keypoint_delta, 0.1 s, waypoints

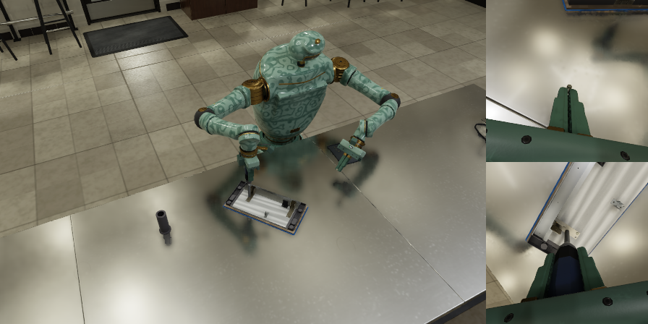R 2 1042 1034, 0 100 0, 32 0 -95, 30. L 406 1133 1157, -53 72 -44, -64 0 77, 2. Base. Camera 1192, -2 68 73, 100 2 0

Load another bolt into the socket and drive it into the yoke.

R499460501511500470493500526 L500500500503499498497499504 B500500500
